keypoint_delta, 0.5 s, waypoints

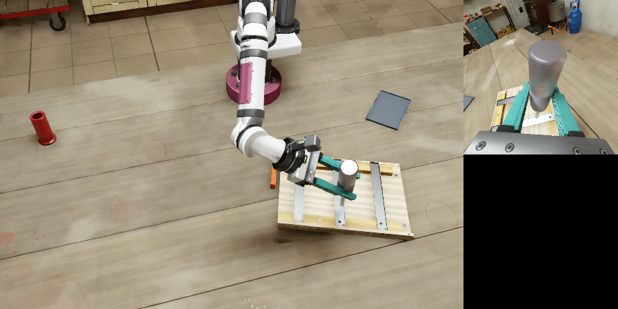R 248 736 582, 88 46 -11, -28 33 -90, 36. Camera 1668, 0 74 67, 100 0 0

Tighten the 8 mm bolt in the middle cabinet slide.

R486516446492505458508487526
